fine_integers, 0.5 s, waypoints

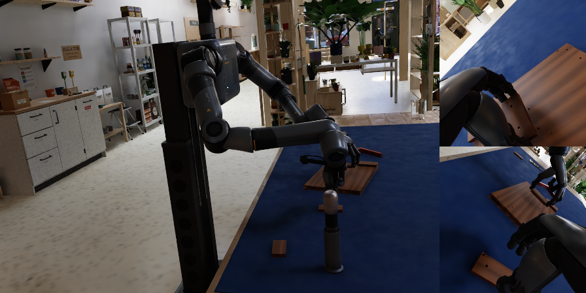R 503 -279 58, -2 3 -100, 4 100 3, 45, tips 17 16 124, 26 78 124, 6 78 125, -13 40 67. L 540 35 61, 0 -1 -100, -97 26 0, 71, tips 17 -3 124, 28 -91 125, 6 -91 125, -14 -43 57. Base. Camera 549 -1536 576, -30 92 -25, 95 28 -11
50302,-27882,5775,-543,-31214,-530,4549,1687,1585,12367,2634,7758,12448,560,7810,12461,-1312,4039,6662,54020,3544,6073,19105,-24860,67,7097,1667,-328,12351,2757,-9065,12469,560,-9085,12480,-1358,-4316,5659,0,0,0

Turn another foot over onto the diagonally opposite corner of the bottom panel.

50160,-28065,4137,-147,-31383,-41,4551,1695,1564,12367,2627,7736,12459,560,7795,12471,-1316,4039,6672,53991,3601,4595,19119,-24972,154,5608,1758,-1461,12378,2759,-8475,12542,560,-8615,12464,-1350,-4325,5662,0,-1,-1
